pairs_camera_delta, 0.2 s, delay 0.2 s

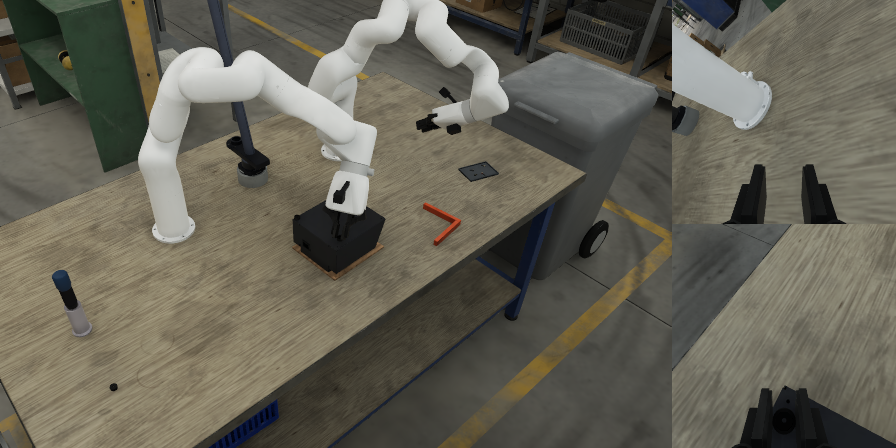R 12 15 1541, -22 98 3, -95 -22 24, 16. L 304 -335 1987, -79 18 58, 60 14 78, 25. Camera 1172, 1 -76 -65

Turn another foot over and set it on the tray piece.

R: position x=+0 y=+0 z=+0 rotation rx=+0.1 ry=+0.0 rz=+0.0 grip=-6 | L: position x=+44 y=-29 z=+81 rotation rx=+6.7 ry=+7.7 rz=-8.8
